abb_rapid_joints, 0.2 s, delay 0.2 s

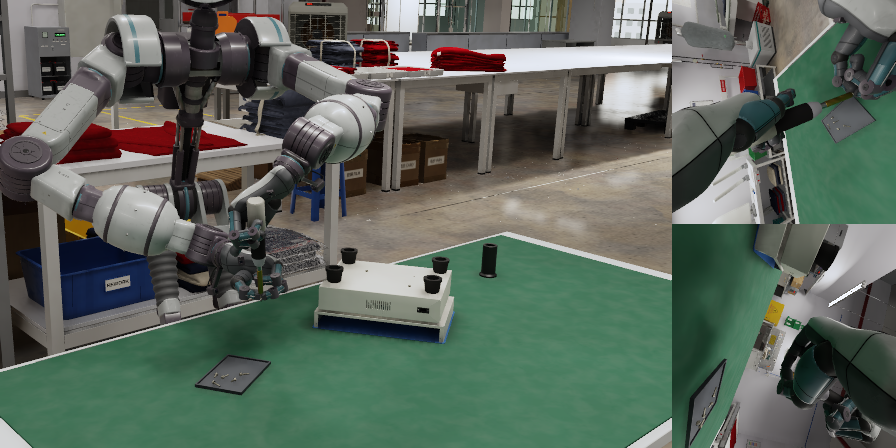R joints 74 44 -90 100 -43 -48 34, 819 -143 124, 91 -37 -17, 39 91 12, 0, tips 24 50 133, 28 66 135, 9 55 85. L joints 101 11 -86 61 105 -45 -104, 908 -192 247, 67 -27 -69, 53 83 19, 0, tips 84 -118 98, 31 -53 101, 7 -52 91. Torso joints 498. Base. Camera 2296 -789 715, -84 47 -26, 48 88 3
T_ROB_R: MoveAbsJ [74.4,44.1,-89.6,100.4,-43.4,-48.2,33.5], vmax, fine, tool0;
T_ROB_R: g_MoveTo 0.0;
T_ROB_R: Set_thumb [24.1,49.6,132.8];
T_ROB_R: Set_index [27.8,65.5,134.9];
T_ROB_R: Set_middle [9.0,54.6,84.5];
T_ROB_L: MoveAbsJ [100.6,10.9,-85.7,61.0,105.4,-44.6,-103.6], vmax, fine, tool0;
T_ROB_L: g_MoveTo 0.0;
T_ROB_L: Set_thumb [83.7,-118.2,97.8];
T_ROB_L: Set_index [31.0,-53.0,101.4];
T_ROB_L: Set_middle [6.7,-52.3,91.2];
Set_torso [498.2];
Set_base [0.0,0.0,0.0];

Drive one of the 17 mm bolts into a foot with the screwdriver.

T_ROB_R: MoveAbsJ [74.3,44.1,-89.7,100.4,-43.5,-48.2,33.6], vmax, fine, tool0;
T_ROB_R: g_MoveTo 0.6;
T_ROB_R: Set_thumb [24.2,51.0,132.3];
T_ROB_R: Set_index [28.0,64.4,134.2];
T_ROB_R: Set_middle [8.9,54.6,84.4];
T_ROB_L: MoveAbsJ [102.4,15.4,-90.8,71.2,96.5,-34.5,-91.7], vmax, fine, tool0;
T_ROB_L: Set_thumb [82.9,-118.3,98.4];
T_ROB_L: Set_index [31.4,-53.0,94.7];
T_ROB_L: Set_middle [7.2,-54.0,84.9];
Set_torso [499.3];
Set_base [0.0,-0.1,0.0];
